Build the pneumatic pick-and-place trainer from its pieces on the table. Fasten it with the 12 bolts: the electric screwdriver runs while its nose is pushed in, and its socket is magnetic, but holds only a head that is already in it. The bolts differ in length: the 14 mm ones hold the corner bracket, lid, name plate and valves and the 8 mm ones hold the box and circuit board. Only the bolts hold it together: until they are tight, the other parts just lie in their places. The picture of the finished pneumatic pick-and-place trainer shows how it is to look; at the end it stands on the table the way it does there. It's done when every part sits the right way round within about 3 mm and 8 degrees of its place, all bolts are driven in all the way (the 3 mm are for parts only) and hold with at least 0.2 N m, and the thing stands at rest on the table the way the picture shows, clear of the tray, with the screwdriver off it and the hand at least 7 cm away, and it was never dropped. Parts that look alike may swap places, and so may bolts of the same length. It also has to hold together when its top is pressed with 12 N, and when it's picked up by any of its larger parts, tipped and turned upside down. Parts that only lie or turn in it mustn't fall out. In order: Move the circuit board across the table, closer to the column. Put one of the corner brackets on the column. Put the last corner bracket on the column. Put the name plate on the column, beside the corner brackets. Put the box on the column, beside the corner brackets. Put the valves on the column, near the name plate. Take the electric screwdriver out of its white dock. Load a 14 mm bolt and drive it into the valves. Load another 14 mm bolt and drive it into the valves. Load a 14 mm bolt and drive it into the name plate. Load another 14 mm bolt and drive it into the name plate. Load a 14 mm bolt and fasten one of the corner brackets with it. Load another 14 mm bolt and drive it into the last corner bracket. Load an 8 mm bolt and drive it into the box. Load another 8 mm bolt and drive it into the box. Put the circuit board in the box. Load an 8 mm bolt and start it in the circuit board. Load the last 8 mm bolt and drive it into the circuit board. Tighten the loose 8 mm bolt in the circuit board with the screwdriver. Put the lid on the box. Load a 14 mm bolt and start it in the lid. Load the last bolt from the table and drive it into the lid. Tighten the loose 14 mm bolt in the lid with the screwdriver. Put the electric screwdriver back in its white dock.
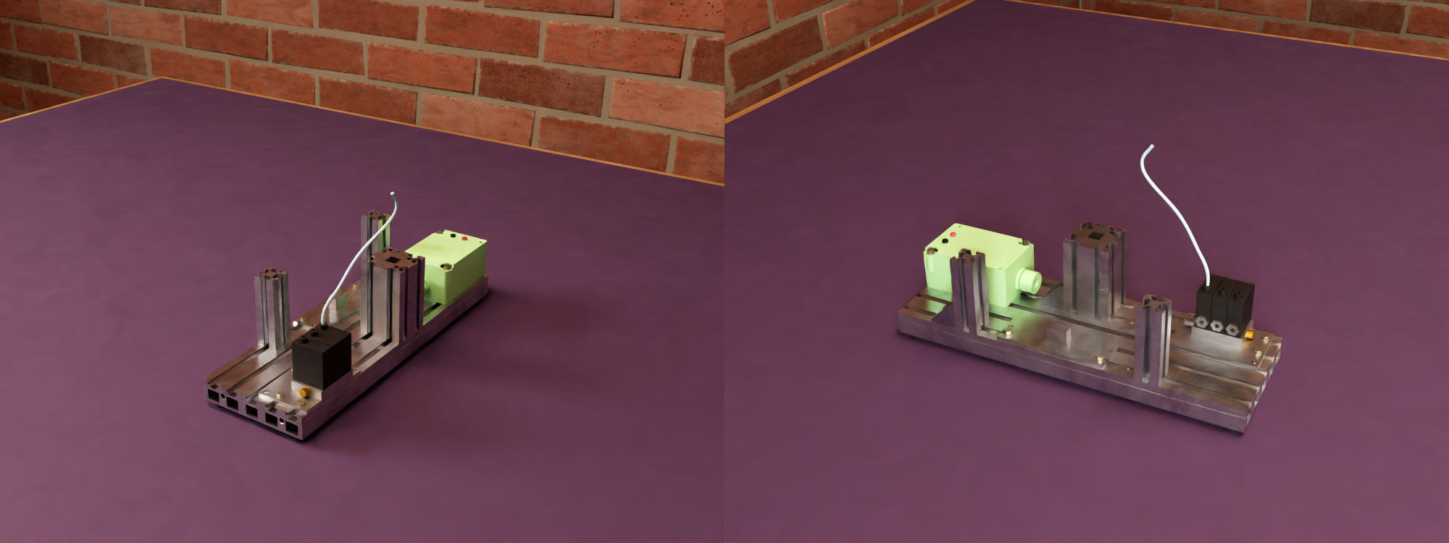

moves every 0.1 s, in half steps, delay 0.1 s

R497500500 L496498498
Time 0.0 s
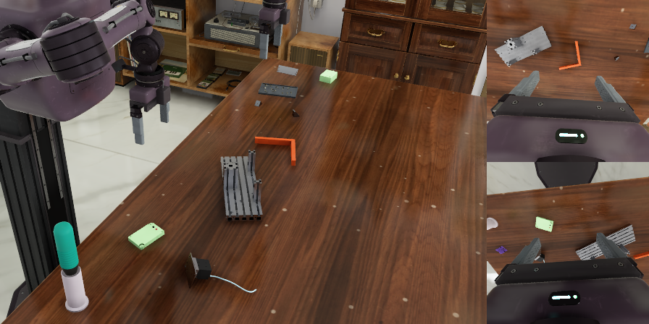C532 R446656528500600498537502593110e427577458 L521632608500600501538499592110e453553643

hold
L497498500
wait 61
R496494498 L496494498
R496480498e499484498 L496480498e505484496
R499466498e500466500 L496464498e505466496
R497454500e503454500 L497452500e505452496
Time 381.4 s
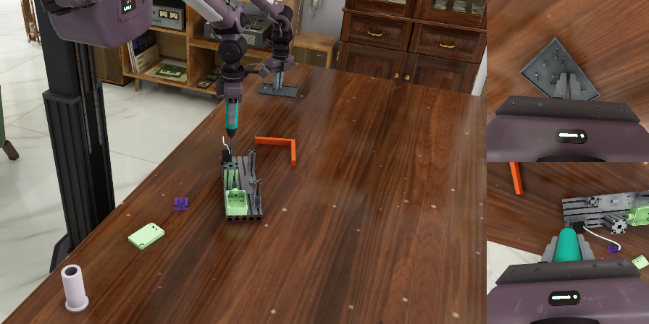C532 R495677585501600501508501400036e458562537 L540715728500600501582499557006e482597719

hold
R497506497 L499502498
hold
R496506498 L497500500
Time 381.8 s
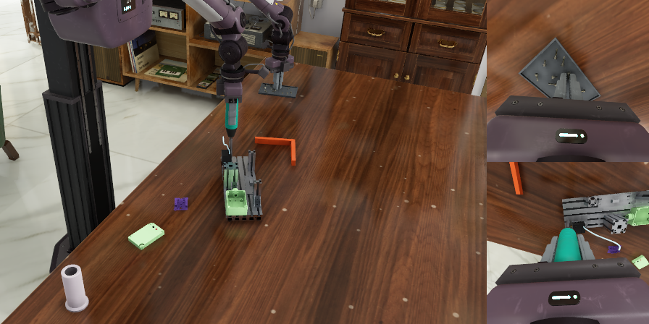C532 R495677585501600501508501400036e458562537 L540715728500600501582499557006e482597718

L497498500500500500494
hold
R497508500
hold
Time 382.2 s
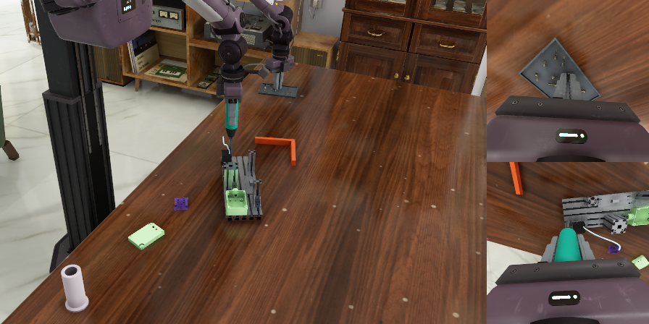C532 R495677585501600501508501400036e457562537 L540715728500600501582499557002e482597718

hold
hold
hold
hold
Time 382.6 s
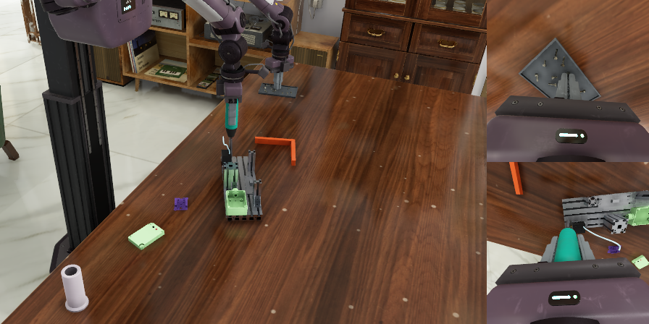C532 R495677585501600501508501400036e458562537 L540715728500600501582499557002e482597718

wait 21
R497500500
R497494500
R497494500
R497496500
R497496500
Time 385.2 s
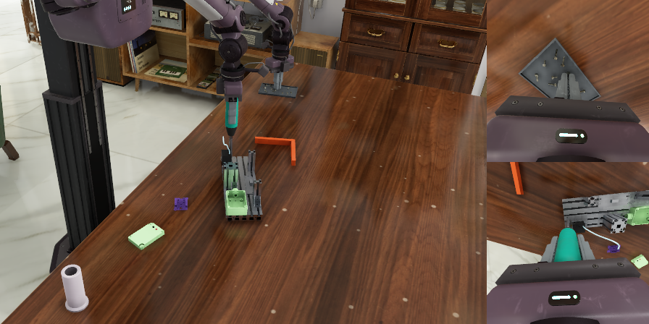C532 R495676585501600501508501400036e457562537 L540715728500600501582499557002e482597718

R497498500
R497500500
R497504500
R496508498
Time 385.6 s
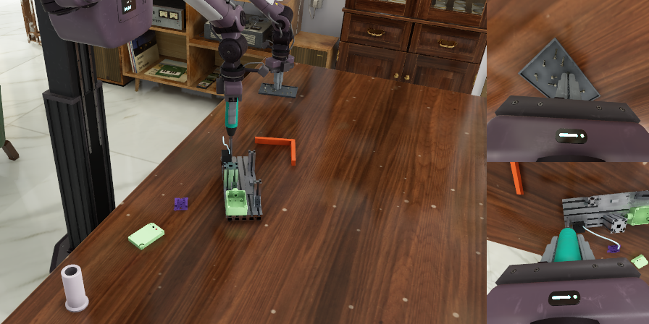C532 R495676585501600501508500400036e457562537 L540715728500600501582499557002e482597718

R496510498
R497510500
R497510500
R497510500
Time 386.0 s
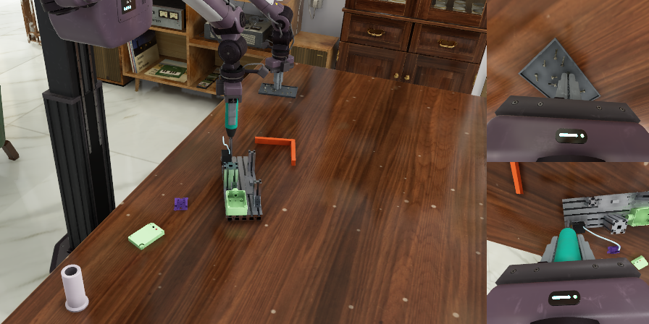C532 R495677585501600501509500400036e458562537 L540715728500600501582499557002e482597718

hold
hold
hold
hold
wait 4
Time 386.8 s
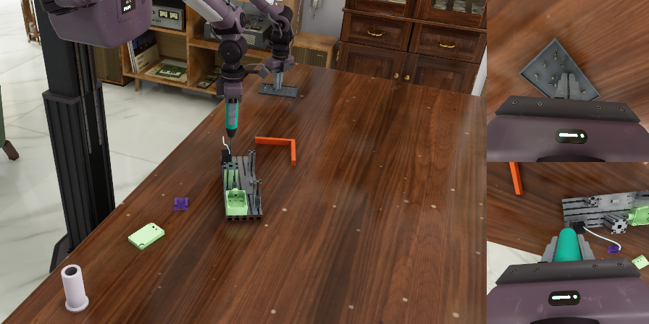C532 R495677585501600500508500400036e458562537 L540715728500600501582499557002e482597718

hold
hold
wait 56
R496508498 L497496500
R497500500 L496486498
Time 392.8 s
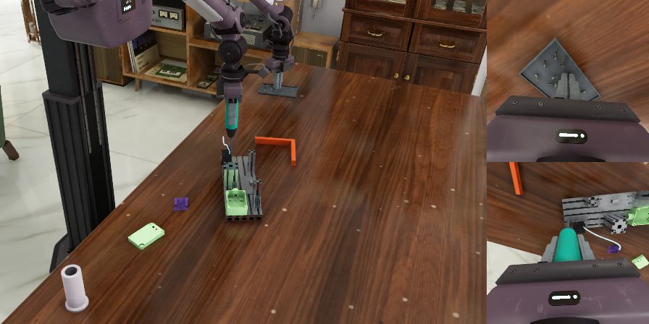C532 R495677585501600500508500400036e458562537 L540715728500600501582499557002e482597718

R497490500e498492504 L495474494499502498500
R497480500 L492468478494516500500
R496468501 L487470464489530499500e492476512
R496444501 L480474446482546497500
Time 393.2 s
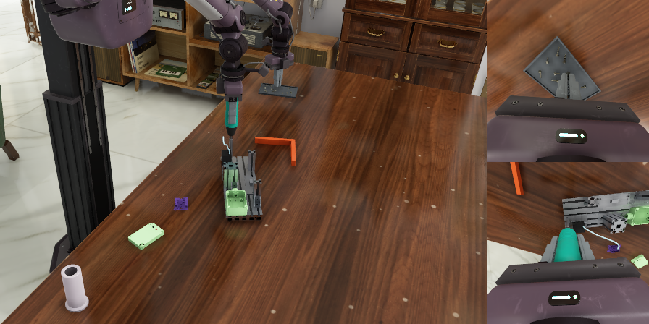C532 R495676585501600501508501400036e457561537 L539711726501600499585500552002e479594721

R497432500500502500500 L474480430476558494500
R498430507500508500500 L472484424475564492500
R503432516500520500500 L473486423475564490500
R510434533501538502500e502478524 L473486423474562485500
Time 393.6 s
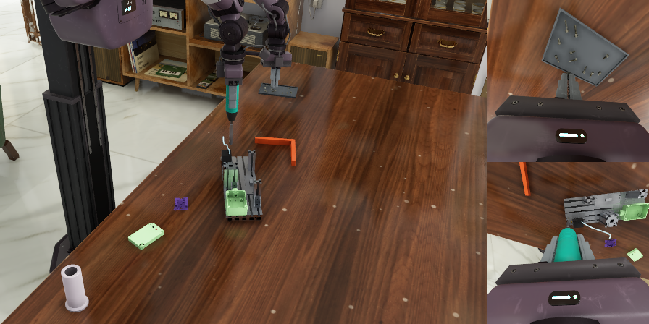C532 R495662586501600501505501400036e453553535 L535707712501599483599501513002e475590726

R516436547501552502500 L473486423474562482500
R515446548500552500500 L472486424475562480500
R511460538500544500500 L470486423472560477500
R507472523500530500500 L472484421472558474500
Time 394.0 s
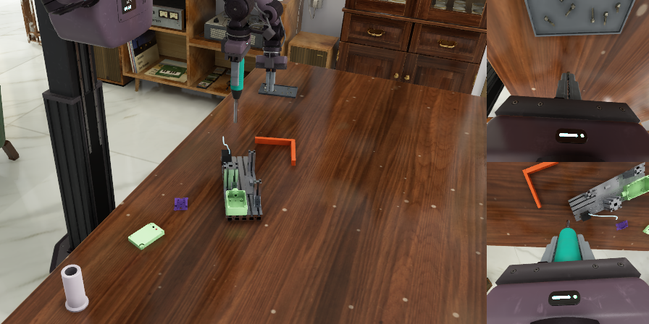C532 R498649595501600501471501404036e454550540 L529704695500593464593487466002e472588728

R502482511500518500500 L472486421474556470500
L473484423474556467500
R497496500 L473484426476554466500
L475484424476552463500
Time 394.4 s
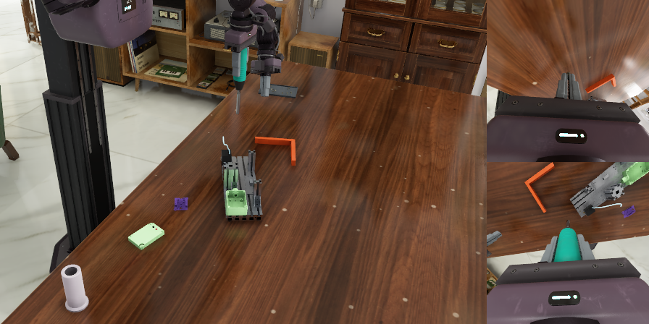C532 R499645598501600501456501410036e455550543 L523701677500584446564458436002e470588730

R497496500 L475484424473550460500
L473484426474548457500
L472484427474546457500
L473484428474544454500
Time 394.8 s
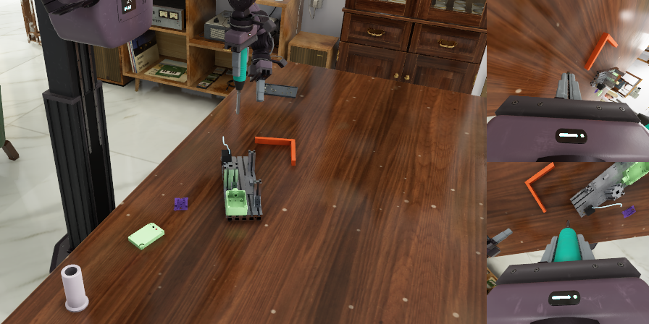C532 R499645599501600501456501410036e455550543 L518698661500572431520432429002e470589730

L473484428474542451500
L473482428474540448500e521512485
L473484431473536447500
L473482428473534444500
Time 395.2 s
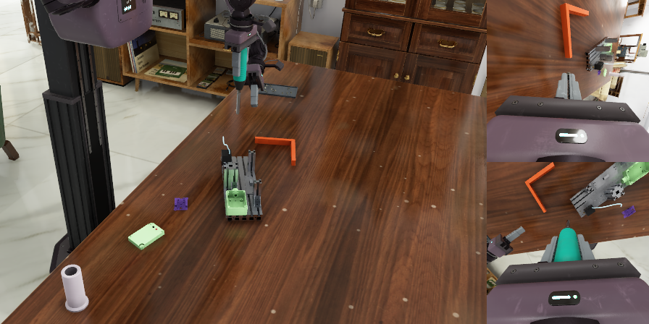C532 R499645599501600501456501410036e455550543 L512695645499557418471422445002e472591728

L470482428473530444500
L473482426475528443500
L473482426473526441500
L473480426475522440500
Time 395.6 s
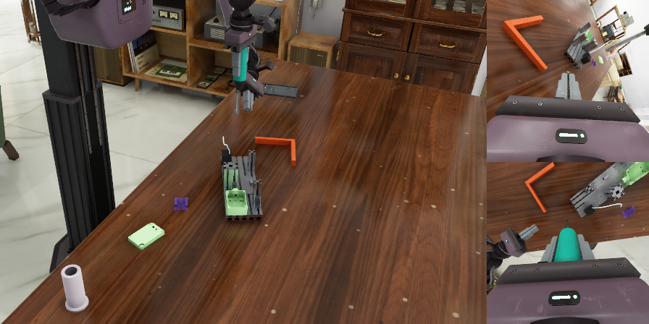C532 R499645599501600501456501410036e455550543 L507691629499540408428436473002e477596723

L473480428475520440500
L473480428474516438500
L473482428475512440500
L478484432480508449500
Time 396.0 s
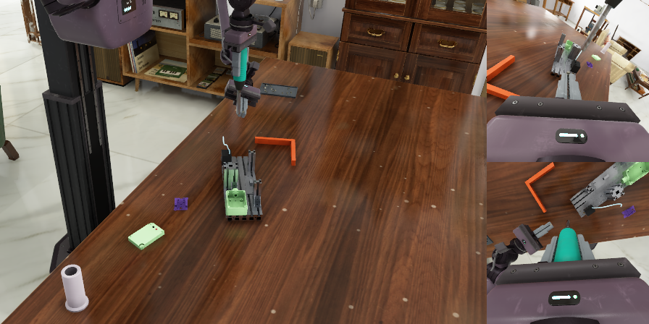C532 R499645599501600501456501410036e455550543 L502687613498522402404473496002e481604716

L485486439484506463500
L491490455493504482500e515516466
L495494473
L497496487
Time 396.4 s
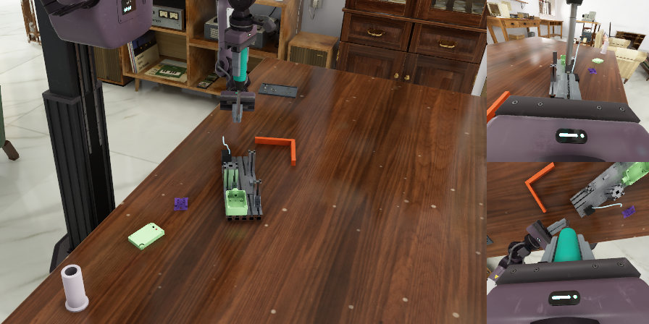C532 R499645598501600501456501410036e455550543 L499684600498511401400501502002e485611708

L495498497500500500500
hold
hold
hold
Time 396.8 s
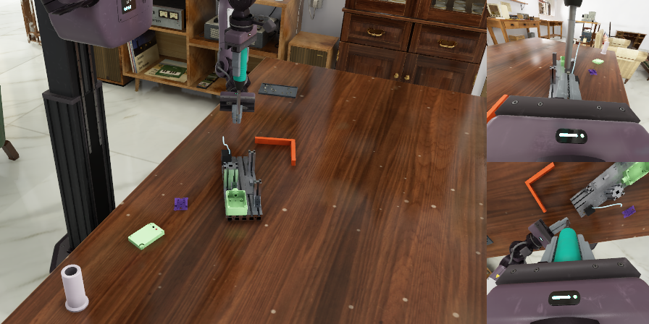C532 R499645599501600501456501410036e455549543 L498684598498510401400501502002e485611707

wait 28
L499498498
L502494499
L504488499
L503486497
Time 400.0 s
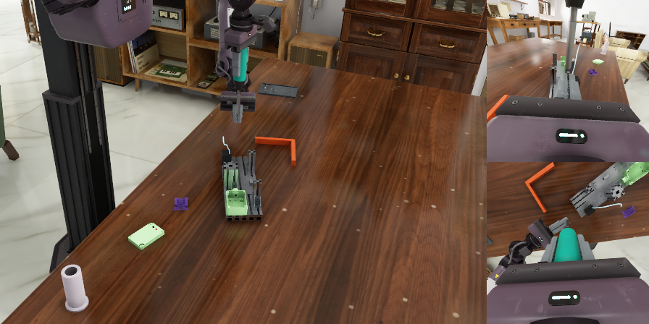C532 R499645599501600501456501410036e455549543 L499683598498510401400501502002e485610707

L500488497
L497492500
L497494500
hold
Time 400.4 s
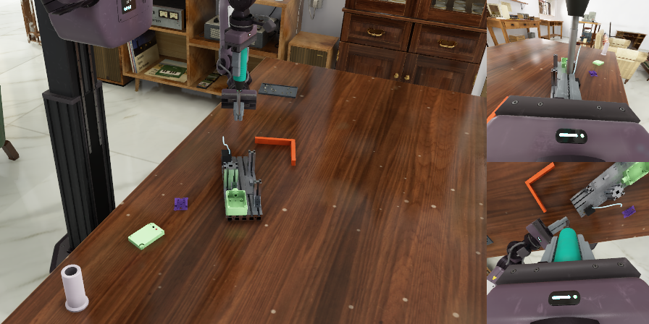C532 R499645599501600501456501410036e455549543 L499682598498511401400501502002e485609708

hold
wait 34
R497500500
hold
L497496500
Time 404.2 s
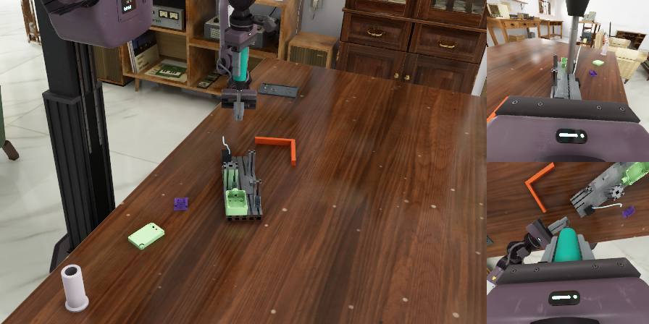C532 R499645599501600501456501410036e455549543 L500681598498511401400501502002e485609708

hold
L496496501
L494496500
L495496497
hold
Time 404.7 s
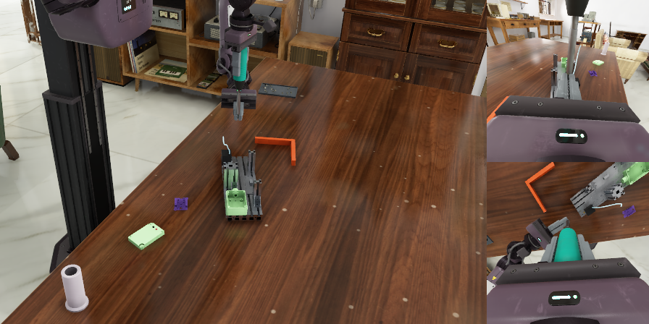C532 R499645599500600501456501410036e455549543 L499681598498511401400501502002e485609708

L496496495
L499496496
L502496499
L501496502
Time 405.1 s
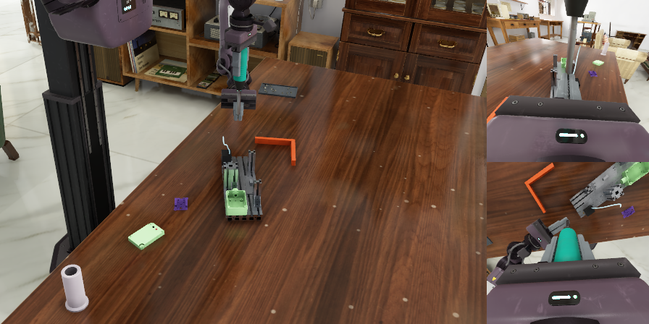C532 R500645598501600500456501410036e455549544 L499681598498511401400501502002e485609708

L500496503
L497496503
L494496502
L493496498
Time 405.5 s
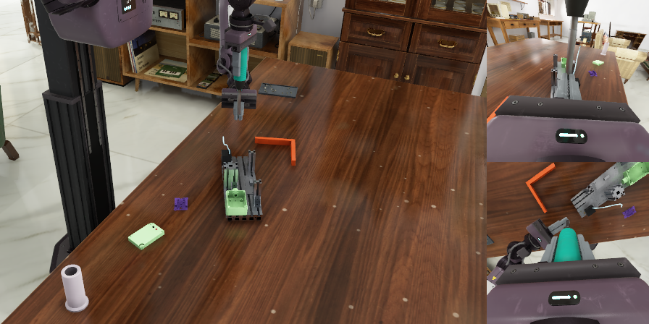C532 R499645599501600501456502410036e455549543 L499681598498511401400501502002e485609708

L493496495
L496496495
L498496494
L502496496
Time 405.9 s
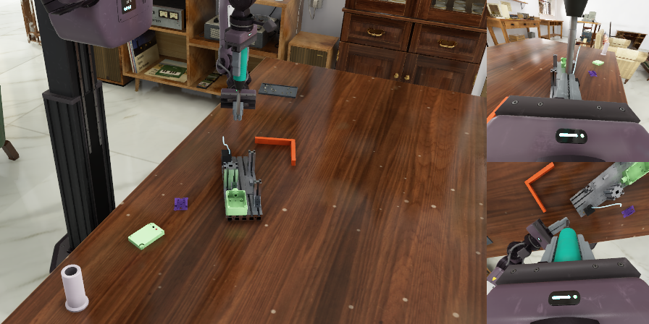C532 R499645599500600501456501410036e455549544 L499681598498511401400501502002e485609708

L504496499
R496500501502490499500
R494500500501472502500 L497496500
R494500500501460502500 L494496500
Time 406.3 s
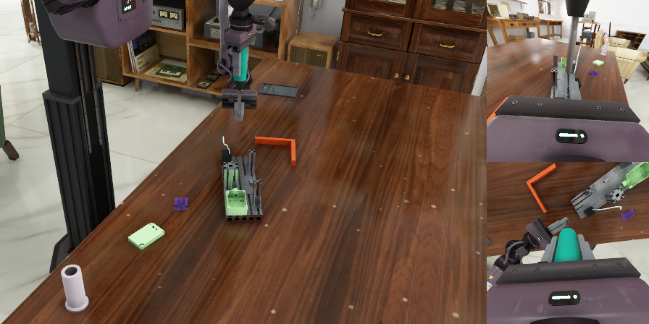C532 R500645599502600500462501408036e455549544 L500681598498511401400501502001e485609708

R496500498501458502500
R497500500501458502500
R497500500501458502500
R497500500500458500500
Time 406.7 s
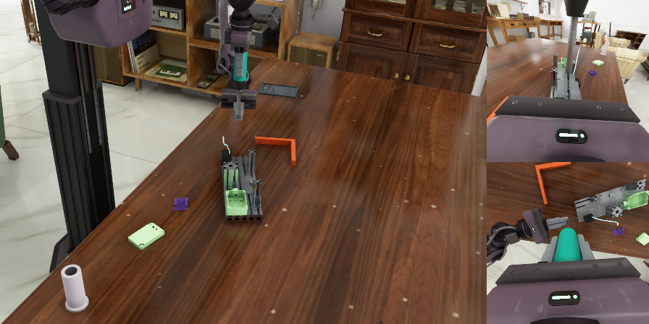C532 R500645599500600501493501400036e454547545 L499681598498511401400501502002e485609708

R497498500502458499500e495488510
R496498498502458499500
R496500498501458502500
R496500498500460500500
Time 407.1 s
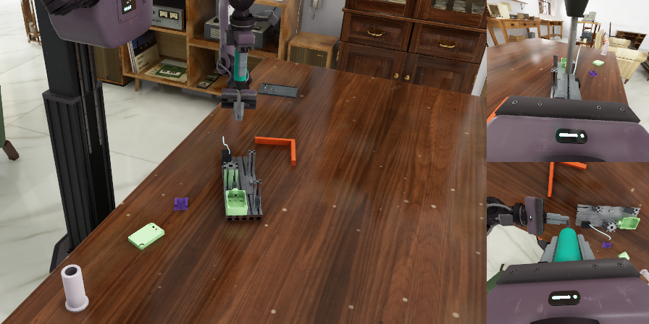C532 R500645599500600501526501403036e453544546 L499681598498511401400501502001e485609708

R496500498500460500500
R496500498500458500500
R494500500500458500500
hold
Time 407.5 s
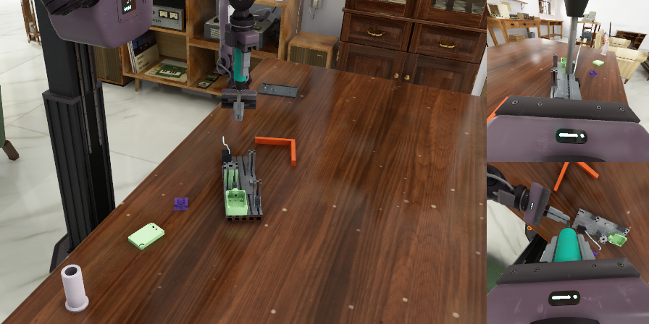C532 R500645599500600501555501417036e452542548 L499681598498511401400501502002e485609708

R497498500501504502500 L498494501
R499500498501514502500
R497500497 L499494498
hold
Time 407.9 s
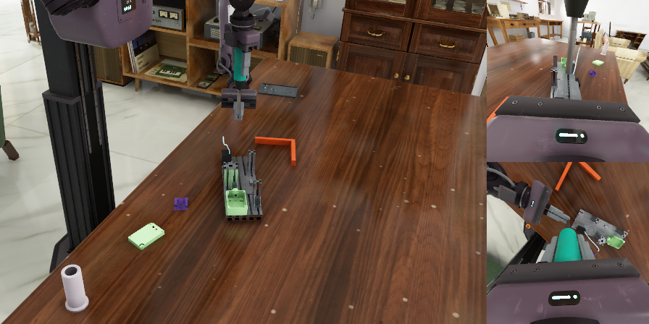C532 R500645599500600501556501417036e452542548 L499681598498511401400501502002e485609709

hold
hold
L497496500
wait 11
R496500498500502500500
R496500498500514500500
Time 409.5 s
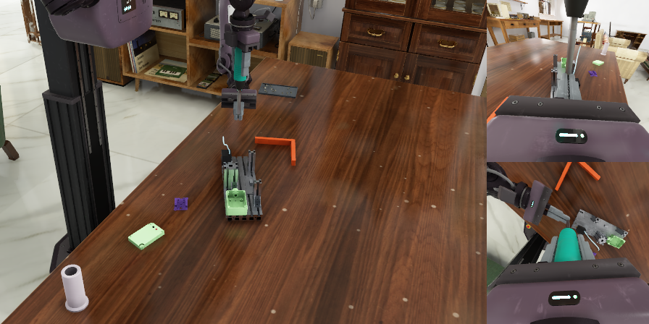C532 R500645599500600501556501417036e452542548 L499681598498511401400501502002e485609709

R496500498500530500500
R496502498500540500500 L497498500
R496502498500544500500e507512499
R497500500500544500500
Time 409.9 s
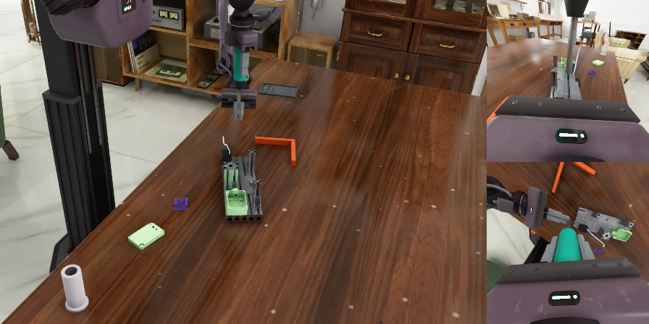C532 R500645599500600501539501408036e453543546 L499681598498511401400501502002e485609709

R497498500500542500500
R496500498500542500500
R497500497500542500500
R497500497500542500500
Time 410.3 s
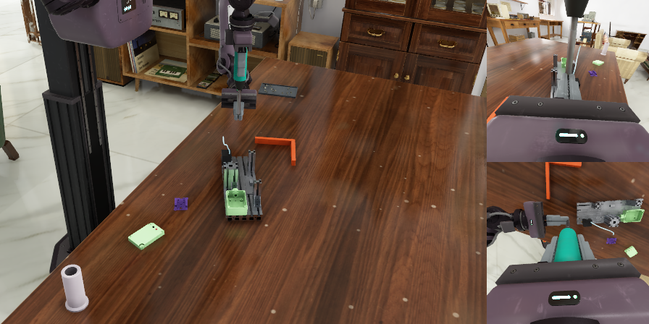C532 R500645599501600501507501400036e453545545 L499681598498511401400501502002e485609709

R497498497500542500500
R497498500500542500500 L497498500
R497498500500542500500
R496498501500542500500
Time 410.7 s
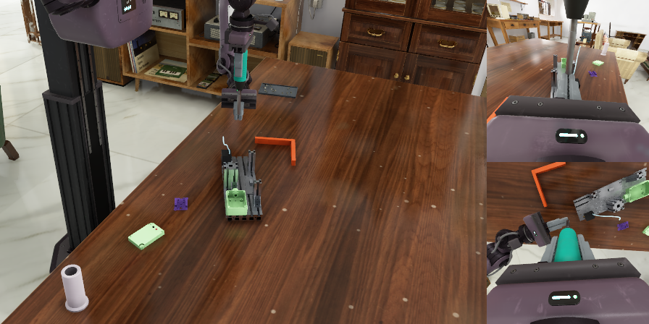C532 R500645598501600501474501403036e455549544 L499681598498511401400501502001e485609708

R496496498500540500500
R496496498
R496498498500494500500
R496498498500486500500e499492508 L496496498
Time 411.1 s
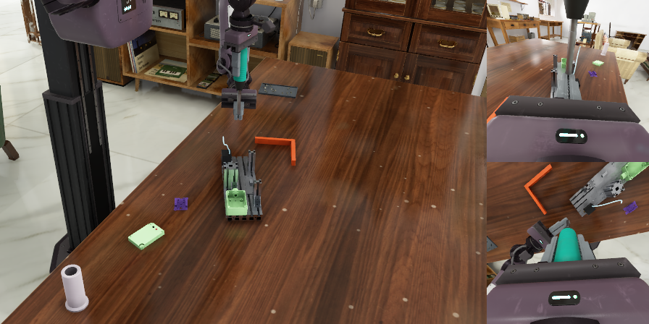C532 R499645599501600501450501413036e455551543 L499681598498510401400501502002e485609709

R496496498500492500500
L499496498
hold
hold
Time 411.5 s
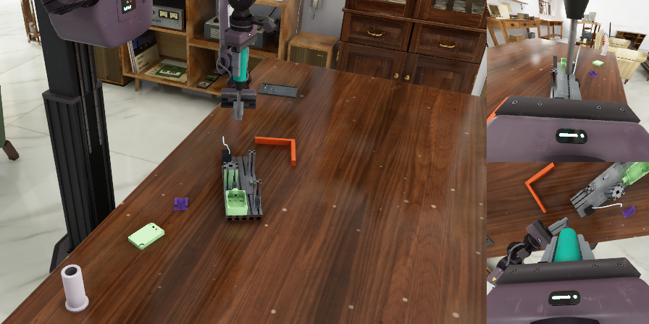C532 R499645599501600501456501410036e455549543 L499681598498511401400501502002e485609708

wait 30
L497496500
hold
L497494500
L497496500500500500514
L499496498499500498510
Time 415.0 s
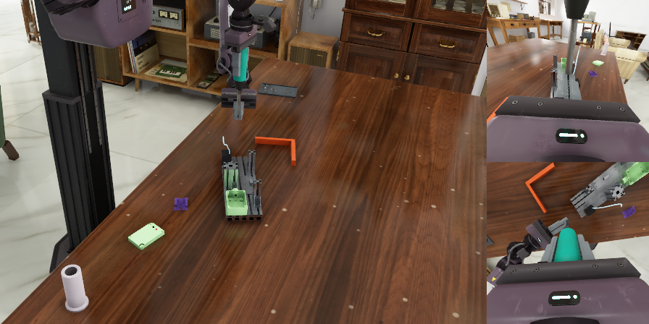C532 R499645599501600501456501410036e455549543 L499681598498511401400501502002e485608709

hold
hold
hold
hold
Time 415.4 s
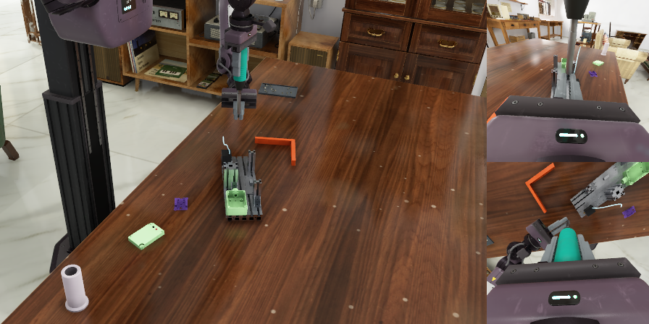C532 R499645598501600501456501410036e455549543 L500681598498511401400502502012e485608709

hold
L495504507
L496510517500500500497
R493500495500494500500 L500512534503500500500
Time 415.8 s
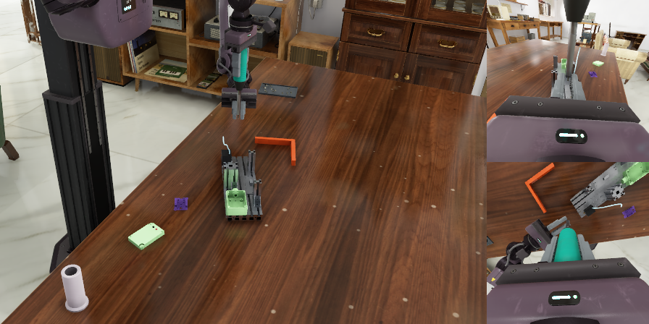C532 R499646598501600501456501410036e455550543 L499681598498510401400502502012e485609709

R490506488500486500500 L506508553508500501500
R481514474500474500500 L515510569518500500500
R470522459500458500500 L523516583527500501500e478452548
R466532451502450499500 L531518589533500501500
